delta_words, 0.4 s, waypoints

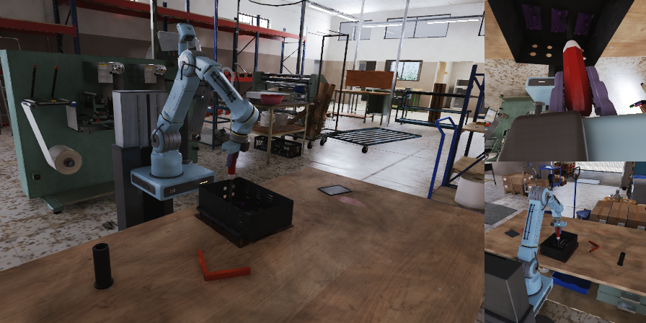R -20 334 1147, -18 98 11, -51 0 -86, 27. Base. Camera 559, 1 28 96, 100 -4 0

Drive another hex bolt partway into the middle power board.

R down 12 away 1 tipaway 0 close 26 B500500500
